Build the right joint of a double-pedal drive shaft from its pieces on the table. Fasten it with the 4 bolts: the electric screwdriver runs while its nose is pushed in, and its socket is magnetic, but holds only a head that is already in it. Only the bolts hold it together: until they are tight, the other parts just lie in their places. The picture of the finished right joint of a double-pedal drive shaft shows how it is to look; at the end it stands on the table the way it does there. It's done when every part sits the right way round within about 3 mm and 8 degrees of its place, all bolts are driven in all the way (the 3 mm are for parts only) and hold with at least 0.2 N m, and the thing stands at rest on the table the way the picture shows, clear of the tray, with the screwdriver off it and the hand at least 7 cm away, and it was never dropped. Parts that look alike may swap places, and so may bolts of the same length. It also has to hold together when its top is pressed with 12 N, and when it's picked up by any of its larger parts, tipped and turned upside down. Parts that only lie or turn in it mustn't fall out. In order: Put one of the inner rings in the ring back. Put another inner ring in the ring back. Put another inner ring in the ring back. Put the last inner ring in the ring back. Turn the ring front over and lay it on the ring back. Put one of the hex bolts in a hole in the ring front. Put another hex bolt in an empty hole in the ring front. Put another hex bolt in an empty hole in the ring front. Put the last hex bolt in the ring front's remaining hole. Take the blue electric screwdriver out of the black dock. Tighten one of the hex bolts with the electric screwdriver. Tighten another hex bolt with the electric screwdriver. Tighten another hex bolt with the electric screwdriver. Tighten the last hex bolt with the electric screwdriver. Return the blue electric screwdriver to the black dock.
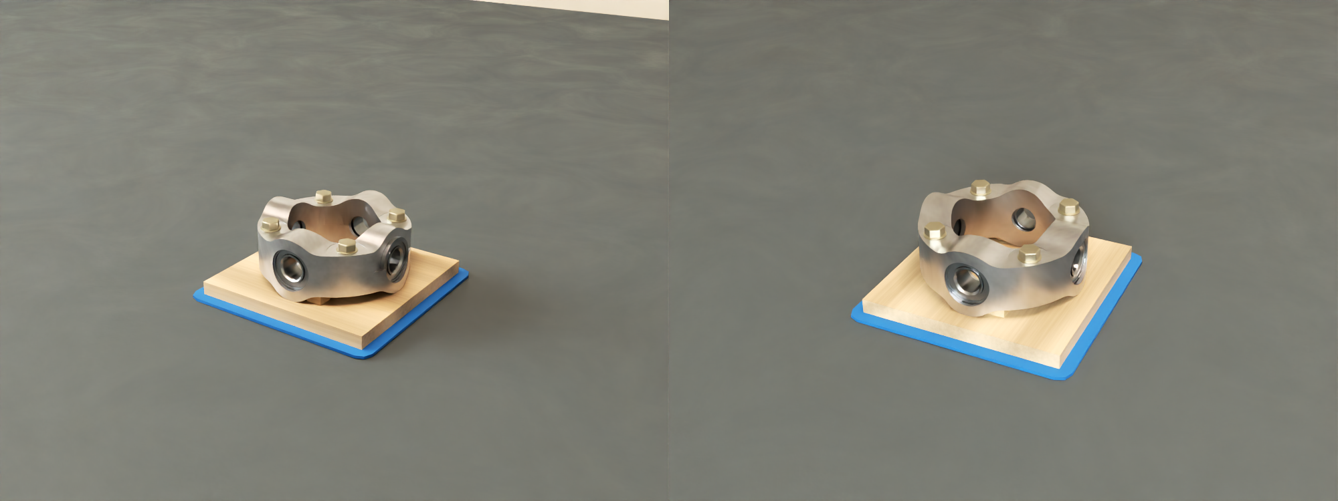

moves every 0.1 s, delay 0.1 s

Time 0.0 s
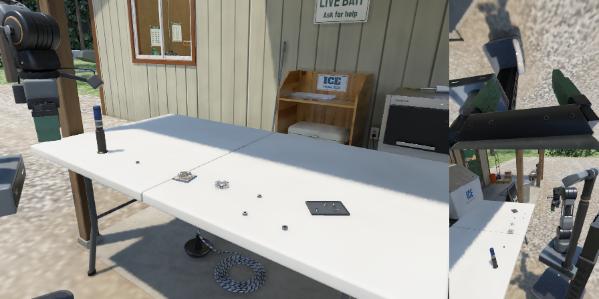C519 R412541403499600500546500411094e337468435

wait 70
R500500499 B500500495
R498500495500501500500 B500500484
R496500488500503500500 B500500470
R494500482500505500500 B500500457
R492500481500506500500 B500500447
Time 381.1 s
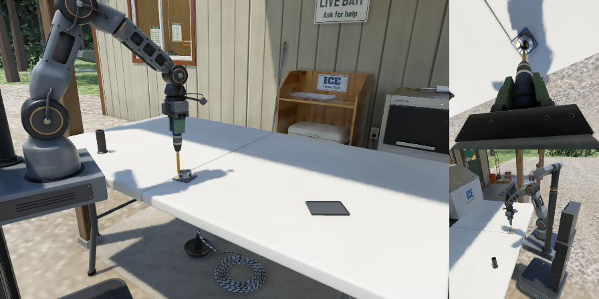C519 R460570513500600500555500416033e402472475

R509500504498500507500
R515502506497500512500
R520504507496500515500
R521504507496500516500
R521506507496500515500
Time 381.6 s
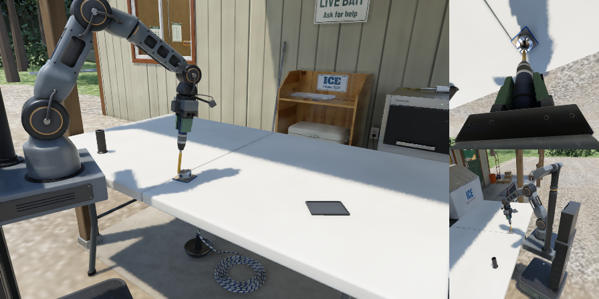C519 R466570516484599495555504416033e411478480

R521507506497500515500
R518506505497501513500
R512503503499501508500
R506496502500500502500
R502487502502500496500
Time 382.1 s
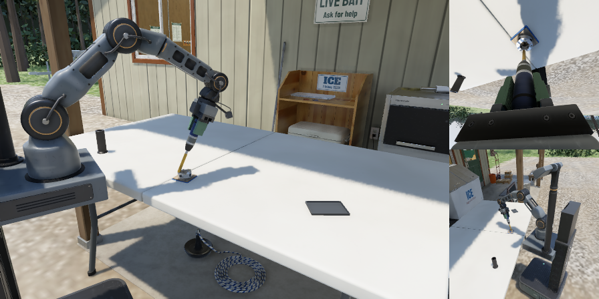C519 R475573518460591488552512415033e427492486

R498484501503500491500
R494485499504500488500
R491488497504500486500
R491490496504500485500
R491493497504500485500
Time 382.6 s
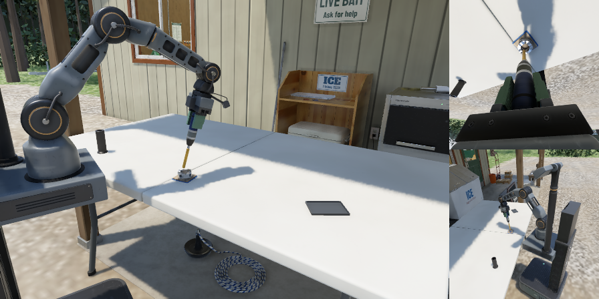C519 R474567518476597494554508416033e419483483

R491496497504500486500
R494500498503500489500
R497502499502500493500
R500502500501500497500
R500501500
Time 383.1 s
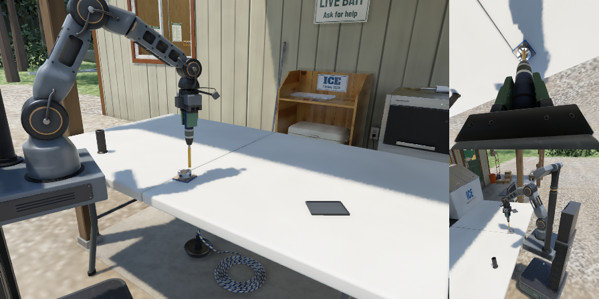C519 R470566517499600500555501416033e407475478

hold
hold
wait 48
R500500499
R500503498
R500505498
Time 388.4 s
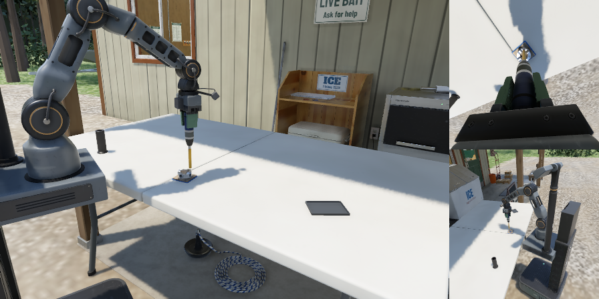C519 R470567517499600500555501416033e408475478

R500506499
R500505500
R500506500
hold
hold
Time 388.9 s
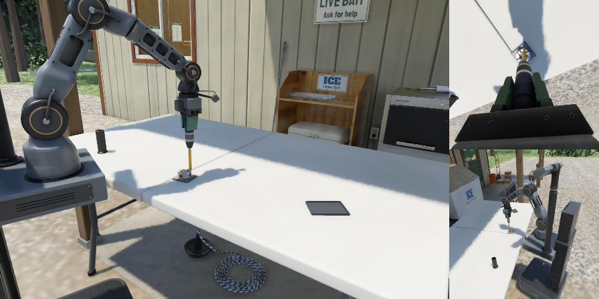C519 R470568516499600500555501416033e408476478

R500504500
R500505500
hold
hold
R500504500
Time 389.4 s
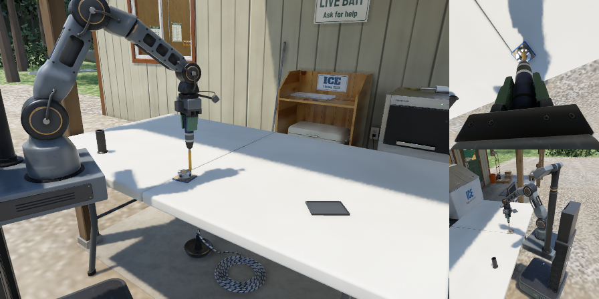C519 R470569517499600500555501416033e409476478

R500505500
hold
hold
R500504500
R500505500
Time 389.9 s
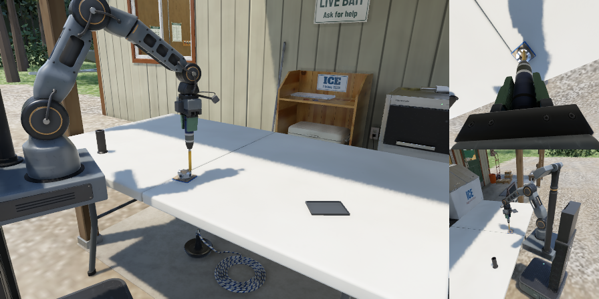C519 R470569517499600500555501416033e409476478

hold
hold
R500505500
hold
hold
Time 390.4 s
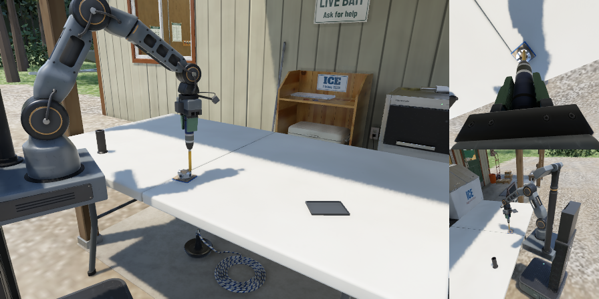C519 R470570517499600500555501416033e409476478

hold
R500505500
hold
hold
R500505500
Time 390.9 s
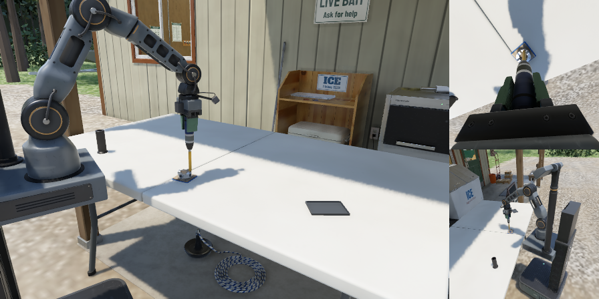C519 R470570517499600500555501416033e409476478

hold
hold
R500505500
hold
R499505500
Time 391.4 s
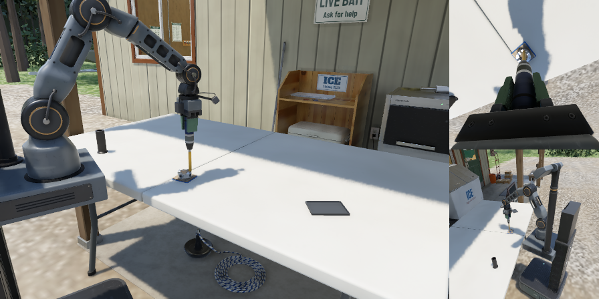C519 R470570517499600500555501416033e409476478

hold
R500505500
hold
R500505500
hold
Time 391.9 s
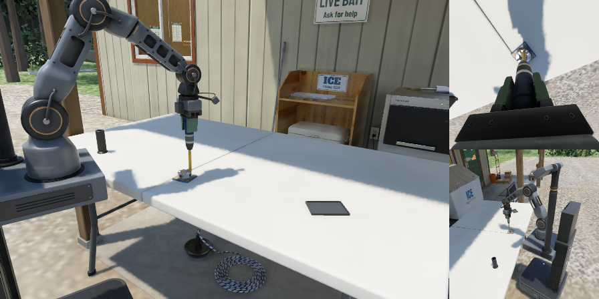C519 R470570517499600500555501416033e409476479

hold
R500505500
hold
R500506500
hold
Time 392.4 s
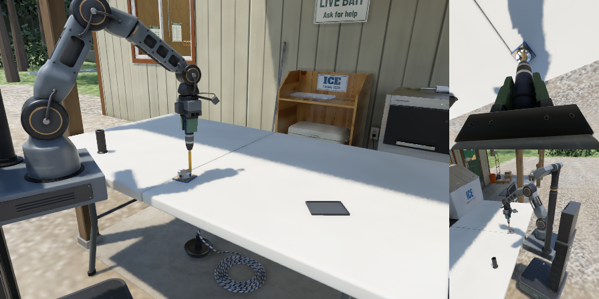C519 R470570517499600500555501416033e409476479

R500505500
hold
hold
hold
hold
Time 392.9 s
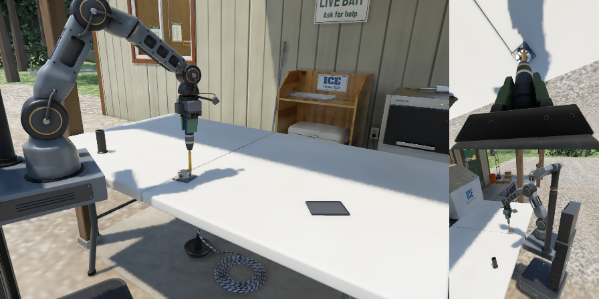C519 R470571517499600500555501416033e409476479

hold
hold
hold
hold
R500505500
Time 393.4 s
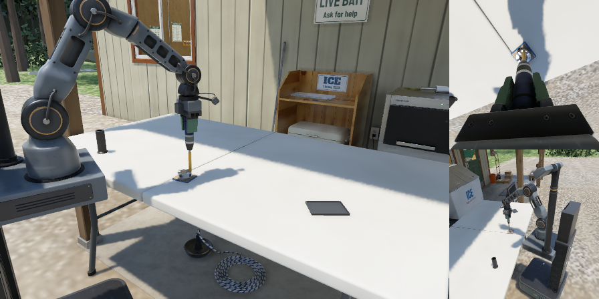C519 R470571517499600500555501417033e409476479

hold
hold
hold
hold
R500506500
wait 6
R500504500
R499502500
R498500501499500498500
R495499504497500496500
R490500509493501493500
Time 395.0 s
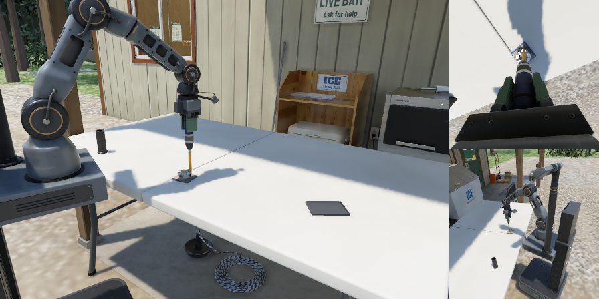C519 R470570517500600499555499416033e409476478

R485502514490500490500
R483505515489500488500
R483507515489500488500
R483508515489500489500
R484509515489500489500
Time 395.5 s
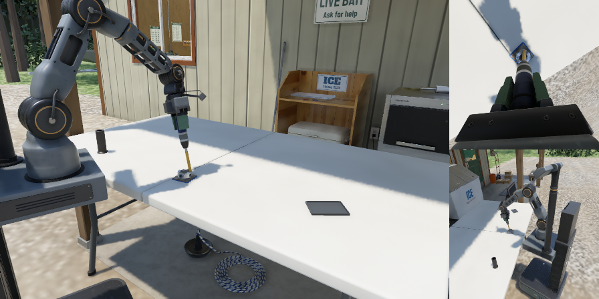C519 R461571525522595479551471419033e402475485

R488506511492500492500
R493500507496500496500
R495487507498499499500
R494473511499497501500
R493465519501494503500
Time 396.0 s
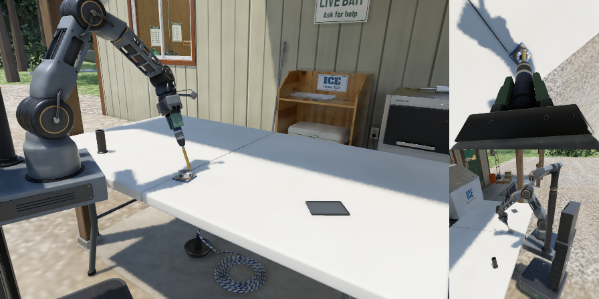C519 R457569530530591471549460423033e400476488

R491466525502492506500
R487468531503490509500
R483471535504488510500
R479474537505487510500
R475478537505487510500
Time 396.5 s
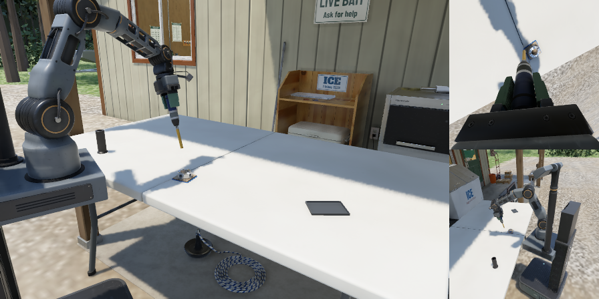C519 R450553544521596481567472431033e396475488

R472482536505487510500
R468484535505487509500
R463486534505487508500
R459488532505487507500
R456490530504487506500
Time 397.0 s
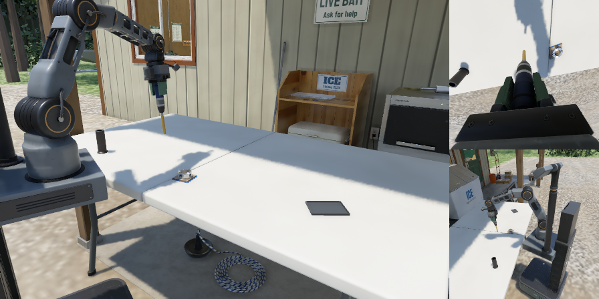C519 R434544563508599492584489447033e394476492

R455491528504487506500
R453491527503487505500
R453492524503487503500
R451494521502488502500
R450496519501488502500
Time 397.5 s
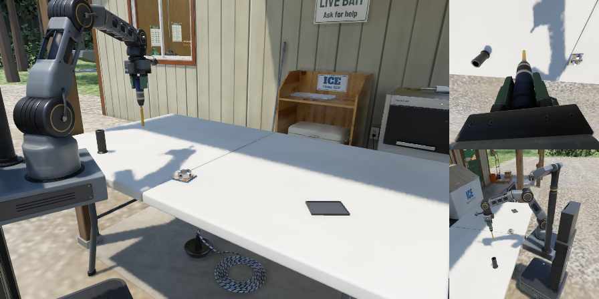C519 R410540577501600499595499468033e388477496

R450498516501488501500
R449499514501487500500
R448499512500487500500
R449499512500487500500
R452501510500487500500
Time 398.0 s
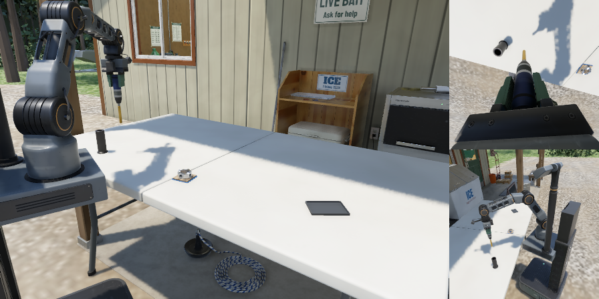C519 R383539584500600499600500490033e380478500

R454504507500487501500
R458507504500488501500
R463510503500490500500
R475515501500493500500
R485520501500496500500
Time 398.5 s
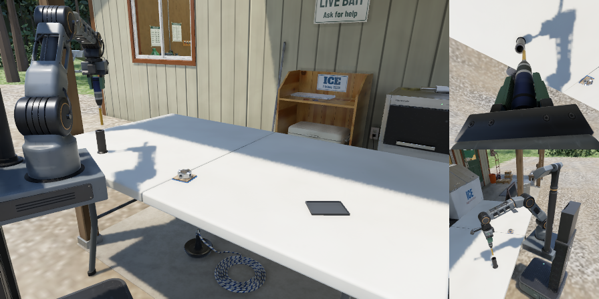C519 R360544588500600499599500512033e371482505

R495523500500498500500
R499523500
R501522499
R501521498
R501521499
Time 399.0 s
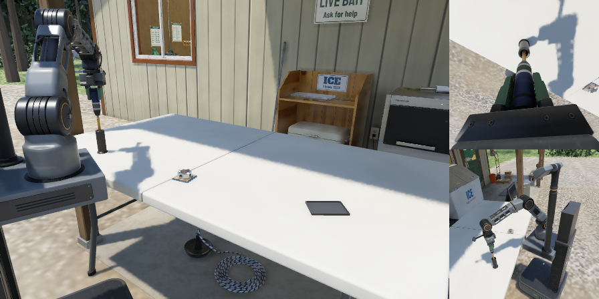C519 R359557588500600500599500514033e370483507

R500520500
R501519500
R501517499
R501517499
R500517500
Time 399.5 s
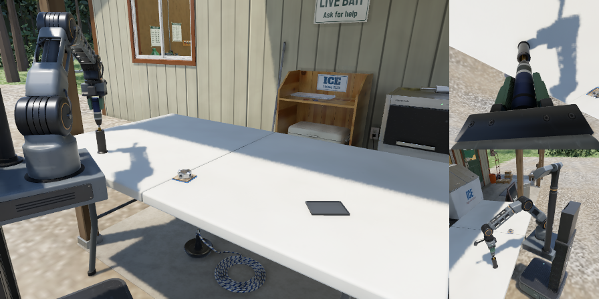C519 R359567587500600499599500514033e370486509

R500516500
R500514500
R500511500
R500506500
R500502500
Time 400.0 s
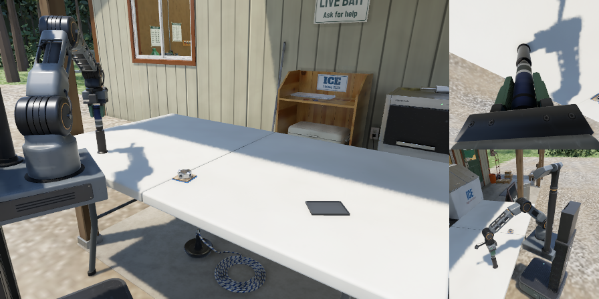C519 R359574588500600499599500514033e369488512

R500500499
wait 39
R500500500500500500517
hold
hold
hold
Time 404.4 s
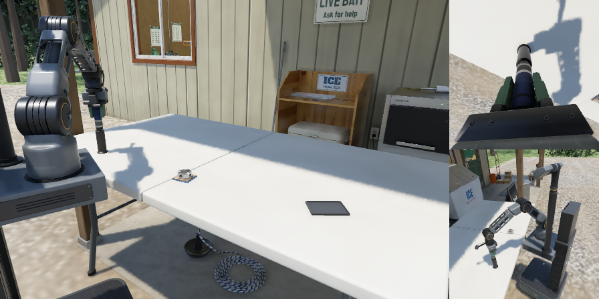C519 R359574588500600500599500514037e369488512

hold
hold
hold
R500496499
R500490499
R500481500
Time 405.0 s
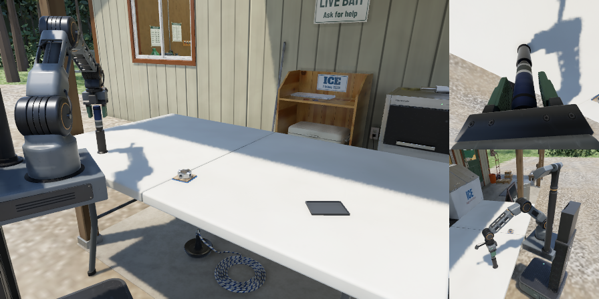C519 R359573588500600500599500514050e369487511

R501473500
R501468500
R501467500
R500474500
R499482500
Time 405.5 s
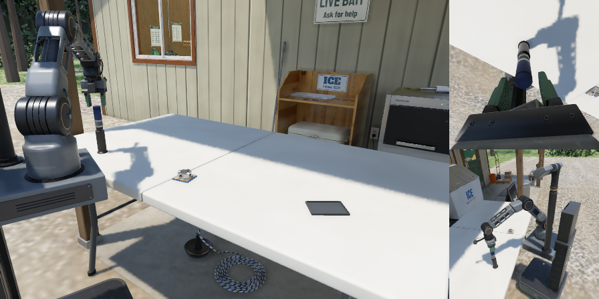C519 R359560587500600500599500514050e370484508

R499492499
hold
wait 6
R500499500
hold
hold
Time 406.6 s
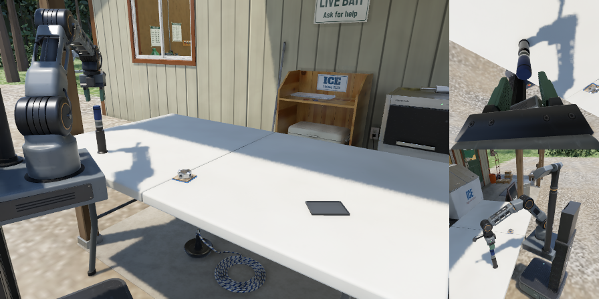C519 R359556587500600500599500514050e370483506

hold
hold
hold
hold
hold
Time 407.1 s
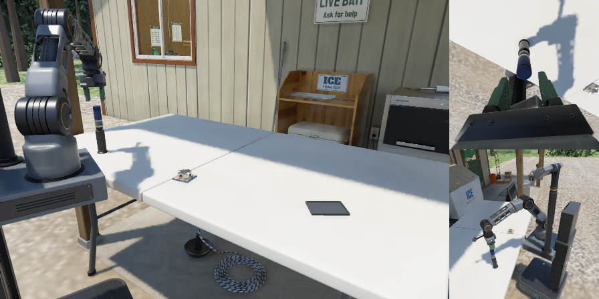C519 R359556587500600500599500514050e370483506

hold
hold
hold
hold
hold
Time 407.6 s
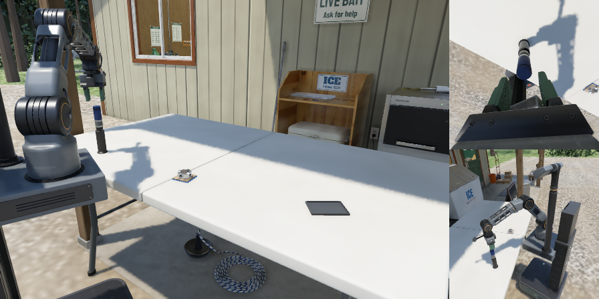C519 R359556587500600500599500514050e370483506

done
